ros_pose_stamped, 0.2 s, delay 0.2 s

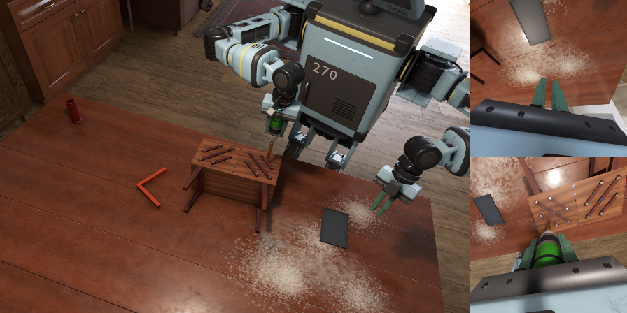R 387 -57 308, 0 -1 -100, 35 -94 0, 37. L 407 329 252, 34 -6 -94, 17 98 1, 12. Base. Camera 1142 270 1019, -59 -36 -73, -60 79 9
right_pose: {position: {x: 0.3865, y: -0.0565, z: 0.3080}, orientation: {x: 0.984, y: 0.176, z: -0.001, w: 0.002}}
right_gripper: {position: 0.0373}
left_pose: {position: {x: 0.4066, y: 0.3291, z: 0.2522}, orientation: {x: 0.087, y: 0.981, z: -0.013, w: 0.174}}
left_gripper: {position: 0.0120}
base: {forward: 0.0000, left: 0.0000, turn_left: 0.000}

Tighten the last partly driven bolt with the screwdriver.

right_pose: {position: {x: 0.3738, y: -0.0872, z: 0.3000}, orientation: {x: 0.984, y: 0.176, z: -0.003, w: 0.002}}
right_gripper: {position: 0.0000}
left_pose: {position: {x: 0.4062, y: 0.3285, z: 0.2522}, orientation: {x: 0.087, y: 0.981, z: -0.012, w: 0.174}}
base: {forward: 0.0000, left: -0.0002, turn_left: 0.000}
